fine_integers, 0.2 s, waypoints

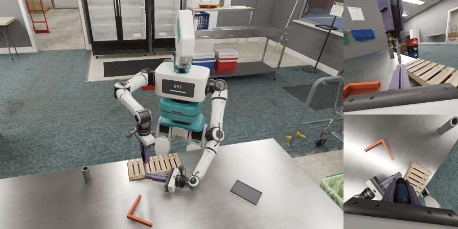R 569 -50 198, 0 0 -100, -64 -77 0, 30. L 571 -41 68, 0 -99 -12, -100 0 0, 2. Base. Camera 1360 302 1035, -80 -22 -55, -28 96 3
56919,-5002,19782,-29484,10749,-64,3030,57133,-4127,6845,13012,-12998,11460,153,0,0,0

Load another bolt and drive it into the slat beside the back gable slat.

56903,-5004,19772,-29562,10679,-69,0,57067,-4145,7099,13035,-13018,11484,0,3,6,3
